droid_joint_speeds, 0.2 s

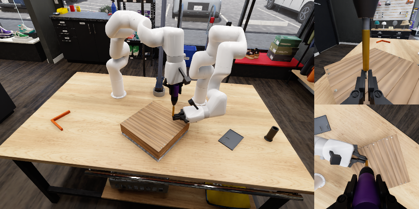R joints 68 17 -23 79 6 76 12, 450 116 348, 12 10 -99, 56 -83 -2, 36. L joints -19 10 13 149 95 79 -159, 442 141 160, 25 -96 -11, -97 -25 -1, 5. Camera 1147 87 807, -78 -7 -63, -11 99 3

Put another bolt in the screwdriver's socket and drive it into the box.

[0.00, 0.00, 0.00, 0.00, 0.00, 0.00, 0.00, 1.00, 0.00, 0.00, 0.00, 0.00, 0.00, 0.00, 0.00, 0.82]
